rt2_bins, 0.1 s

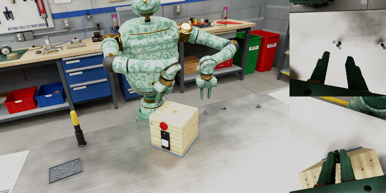R 463 -85 215, -32 -24 -92, -54 84 -4, 10. L 370 239 115, -1 -1 -100, 26 97 -1, 31. Base. Camera 1366 -355 730, -87 19 -46, 26 96 -9

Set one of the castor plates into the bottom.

0 127 138 128 132 133 147 255 128 128 128 128 128 128 183 128 128 128
